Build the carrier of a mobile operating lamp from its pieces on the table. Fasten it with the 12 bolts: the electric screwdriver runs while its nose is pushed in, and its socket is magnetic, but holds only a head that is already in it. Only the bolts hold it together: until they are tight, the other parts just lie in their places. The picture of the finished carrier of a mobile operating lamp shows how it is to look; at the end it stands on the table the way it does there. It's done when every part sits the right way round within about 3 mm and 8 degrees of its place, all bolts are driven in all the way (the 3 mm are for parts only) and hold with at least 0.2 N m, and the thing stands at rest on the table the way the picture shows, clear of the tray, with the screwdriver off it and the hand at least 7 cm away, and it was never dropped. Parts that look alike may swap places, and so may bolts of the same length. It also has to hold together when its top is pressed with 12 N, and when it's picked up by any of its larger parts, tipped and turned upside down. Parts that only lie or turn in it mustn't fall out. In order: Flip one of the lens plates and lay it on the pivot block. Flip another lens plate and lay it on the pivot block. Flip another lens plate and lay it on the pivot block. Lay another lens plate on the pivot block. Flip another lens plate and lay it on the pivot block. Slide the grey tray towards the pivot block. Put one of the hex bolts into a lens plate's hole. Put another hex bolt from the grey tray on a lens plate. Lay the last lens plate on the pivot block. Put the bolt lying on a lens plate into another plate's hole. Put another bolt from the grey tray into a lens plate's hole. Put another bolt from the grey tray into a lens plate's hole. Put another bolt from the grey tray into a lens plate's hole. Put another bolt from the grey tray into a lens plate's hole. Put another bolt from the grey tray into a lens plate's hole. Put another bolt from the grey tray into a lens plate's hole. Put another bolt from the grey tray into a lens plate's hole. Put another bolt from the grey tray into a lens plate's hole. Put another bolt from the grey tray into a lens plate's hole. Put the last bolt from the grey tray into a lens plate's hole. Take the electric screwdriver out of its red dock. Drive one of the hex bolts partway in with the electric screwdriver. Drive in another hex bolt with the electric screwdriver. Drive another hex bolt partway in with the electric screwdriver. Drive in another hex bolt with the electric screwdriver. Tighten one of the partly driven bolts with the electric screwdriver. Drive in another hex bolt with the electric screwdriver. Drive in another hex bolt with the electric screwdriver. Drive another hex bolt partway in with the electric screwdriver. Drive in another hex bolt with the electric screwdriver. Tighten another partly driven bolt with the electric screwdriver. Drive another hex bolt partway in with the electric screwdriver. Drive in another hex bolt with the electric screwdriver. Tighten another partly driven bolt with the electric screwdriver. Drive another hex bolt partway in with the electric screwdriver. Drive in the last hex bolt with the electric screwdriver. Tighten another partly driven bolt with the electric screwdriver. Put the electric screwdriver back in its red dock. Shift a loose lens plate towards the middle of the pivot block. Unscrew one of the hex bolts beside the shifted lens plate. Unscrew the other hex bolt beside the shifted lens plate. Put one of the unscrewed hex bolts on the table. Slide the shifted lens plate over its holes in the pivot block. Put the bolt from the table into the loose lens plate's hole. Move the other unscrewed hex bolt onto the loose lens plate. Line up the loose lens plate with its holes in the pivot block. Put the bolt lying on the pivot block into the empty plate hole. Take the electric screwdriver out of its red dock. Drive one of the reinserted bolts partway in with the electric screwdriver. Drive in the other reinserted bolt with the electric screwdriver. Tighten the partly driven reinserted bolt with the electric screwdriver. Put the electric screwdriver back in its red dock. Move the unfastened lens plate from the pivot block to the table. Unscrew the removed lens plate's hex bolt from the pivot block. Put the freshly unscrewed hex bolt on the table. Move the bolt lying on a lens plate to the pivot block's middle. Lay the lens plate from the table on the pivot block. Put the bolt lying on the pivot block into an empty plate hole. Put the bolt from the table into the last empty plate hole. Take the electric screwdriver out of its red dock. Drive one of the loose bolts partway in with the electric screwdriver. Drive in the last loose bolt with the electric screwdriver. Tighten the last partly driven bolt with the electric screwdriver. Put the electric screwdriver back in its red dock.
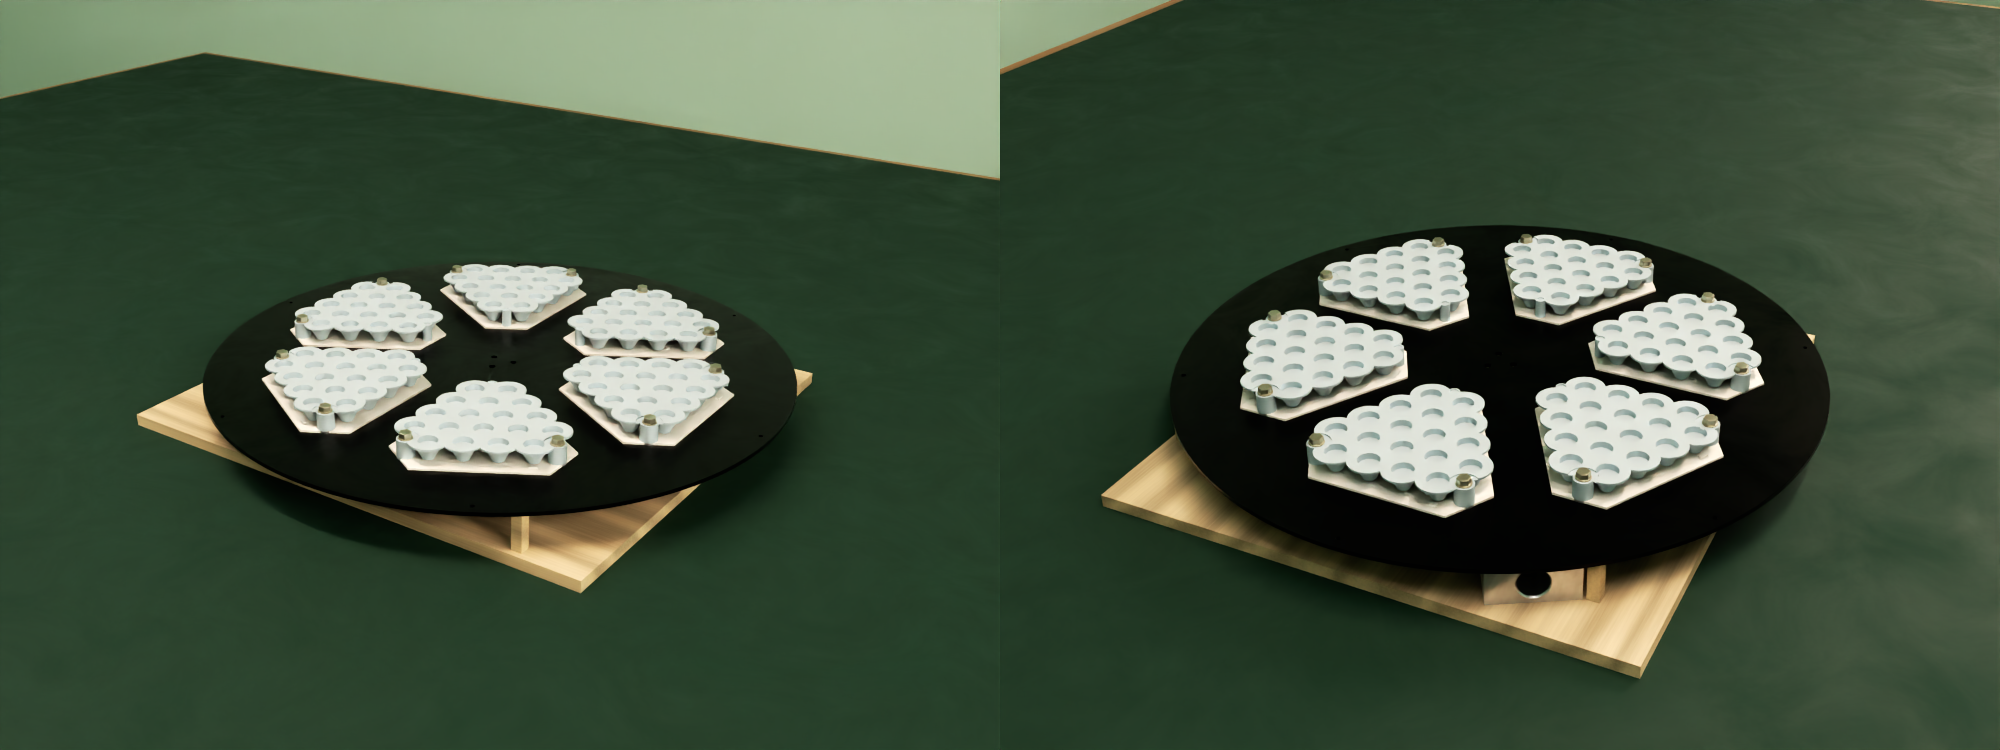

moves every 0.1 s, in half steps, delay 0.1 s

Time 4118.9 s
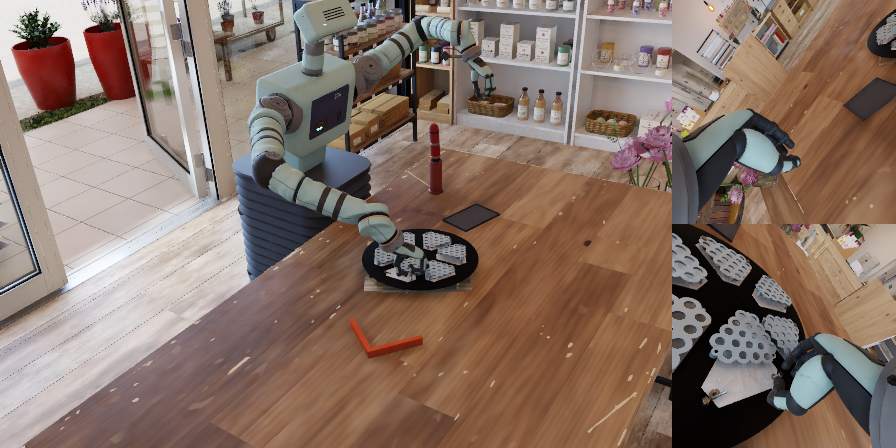C529 R530745615497600500599503489008t514525590i515554591m506536562e446672637 L605680766500600502433499574010t513473605i518449605m503450605e567647855

R497496506501576499500
R497496503500578500500
R500494500499580499500
R501494499499582499500
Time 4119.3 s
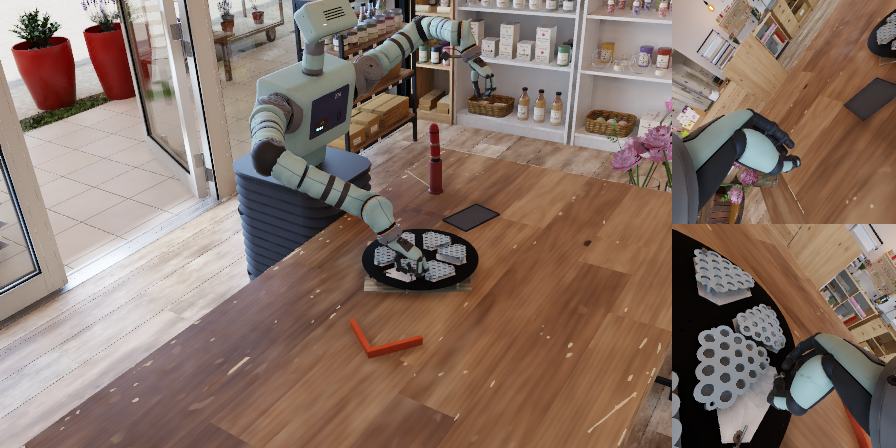C529 R531744616498600503577503436008t514525590i515554591m506536562e448666637 L606680766500600502433499574010t513473605i518449605m503450605e567647855

R500496500497582500500
R499496501499582501500e551504506
R499496499499580501500
R499496499499568501500
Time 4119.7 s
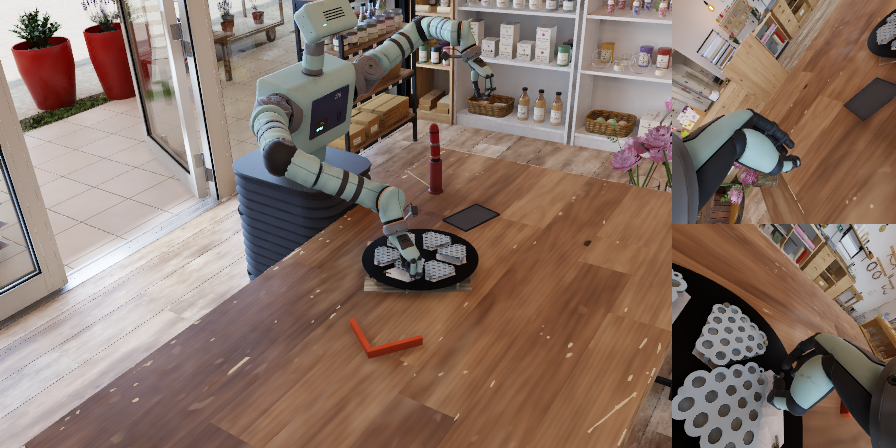C529 R532744616501600503525503403008t514525590i515554591m506536562e457667638 L606680766500600502433499574010t513473605i518449605m503450605e567647855

R499496501499550501500
R497498503499528501500
R496498501
R497498500501502501500
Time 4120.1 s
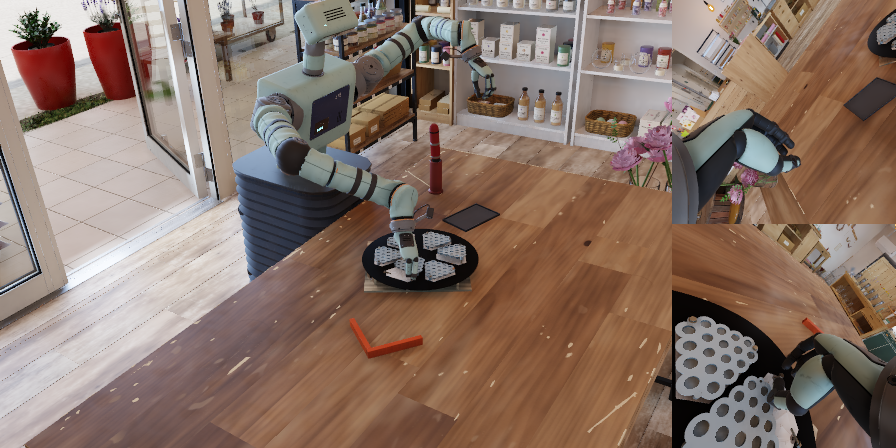C529 R532744615501600502501502400008t514525590i515554591m506536562e462668639 L606680766500600502433499574010t513473605i518449605m503450605e567647855

hold
hold
R499496501
hold
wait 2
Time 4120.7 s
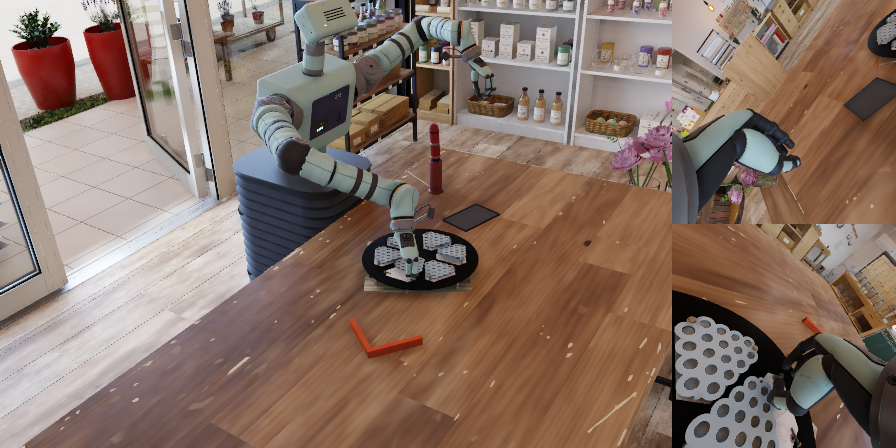C529 R532744615501600503501503400007t514525590i515554591m506536562e463668639 L606680766500600502433499574010t513473605i518449605m503450605e567647855

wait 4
Rt500503500i500497500
R496498501t500505500i500496500
R494498500i500496500
Ri500495500
Ri500495500
Rt500502500
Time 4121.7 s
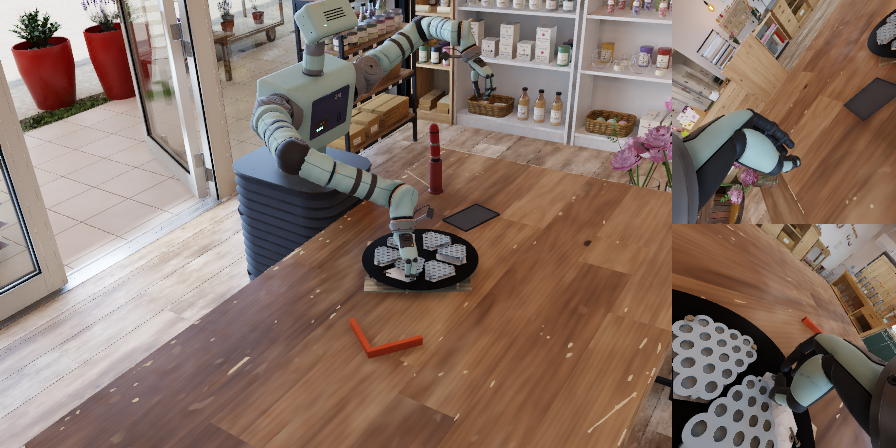C529 R532744615501600503501503400000t514530590i515549592m506536562e462668639 L606680766500600502433499574010t513473605i518449605m503450605e567647855

Rt500503500i500495500
Rt500503500i500499500
Rt500504500i500501500
Rt500499500i500499500
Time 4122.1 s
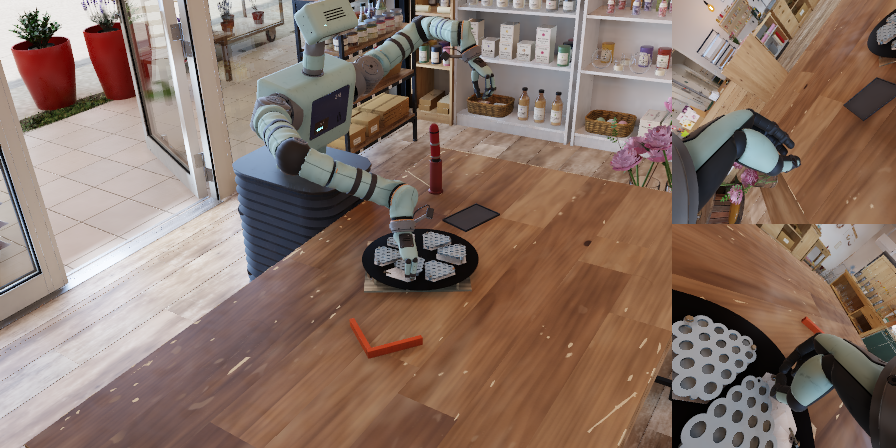C529 R532744615501600503501503400000t514532591i515546592m506536562e462668639 L606680766500600502433499574010t513473605i518449605m503450605e567647855

R499498501t501501498i501496498m500500499
Rt501502498i501494498m500500497
R499498501500498500500
R499498501500488500500m500500497
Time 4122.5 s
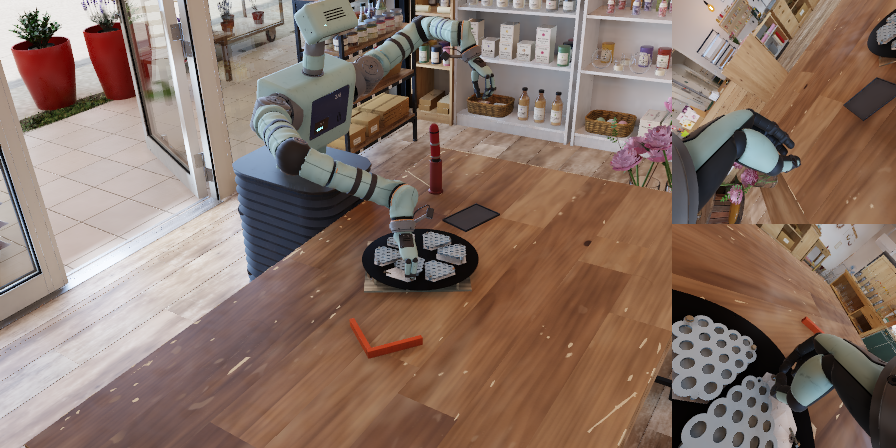C529 R532744615500600503501503400000t515532590i516546592m506536560e462668639 L606680766500600502433499574010t513473605i518449605m503450605e567647855

R499498501500476500500m500500497
R497498503499464499500t501504498
R497498503499454499500m500500497
R499498501500448500500e470496495
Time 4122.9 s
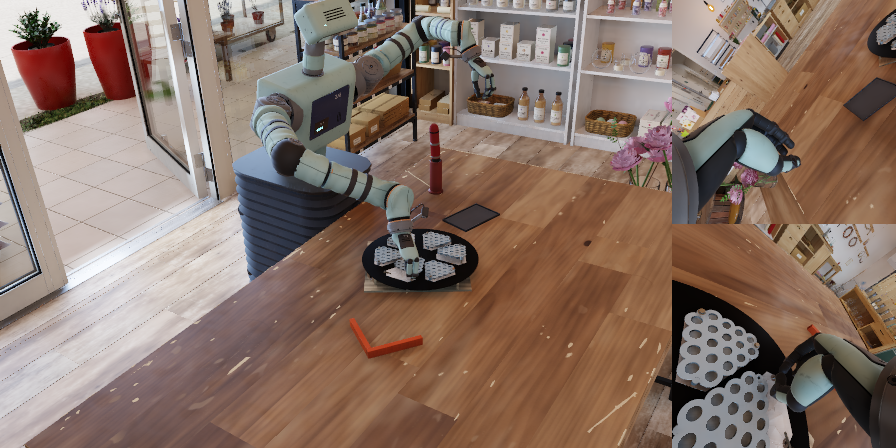C529 R532744615500600502523502403000t515532590i516546592m506537557e456668638 L606680766500600502433499574010t513473605i518449605m503450605e567647855

R499500501500448500500t500504498m500500498
R497500503500448500500m500501498
R497500503501448499500
R499500501501448499500
